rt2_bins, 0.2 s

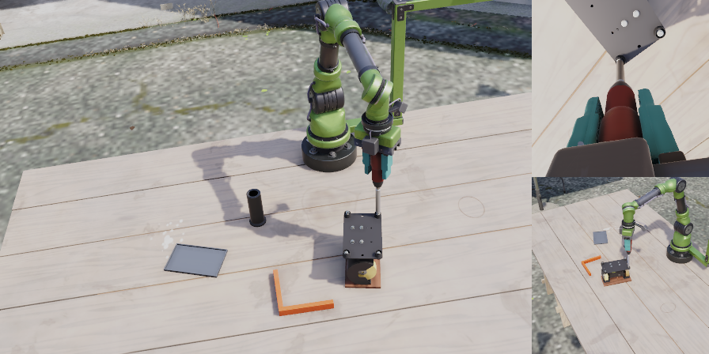R 400 48 253, 1 1 -100, -65 -76 -2, 35. Camera 1516 -245 1210, -77 2 -64, 11 99 -11

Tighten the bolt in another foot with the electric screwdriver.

0 126 127 128 128 128 128 255
